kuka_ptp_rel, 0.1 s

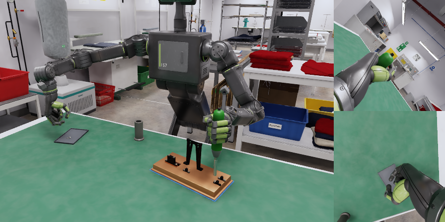R joints 71 50 -71 69 87 -90 67, 515 -310 102, -44 58 -69, 47 -50 -72, 3, tips 17 34 106, 18 60 108, 7 43 74, -10 40 66, -21 39 59. L joints 8 36 -5 105 -27 -21 147, 597 339 245, 85 -52 7, -51 -85 -13, 0, tips 35 -63 103, 20 -36 70, 5 -35 69, -9 -31 65, -22 -30 63. Torso joints 388. Base. Camera 1270 567 562, -83 -42 -36, -46 89 1

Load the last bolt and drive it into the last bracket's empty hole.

R: PTP_REL {A1 -0.67, A2 0.72, A3 0.75, A4 0.35, A5 0.38, A6 1.67, A7 -4.07}
R: GRIP(3.2)
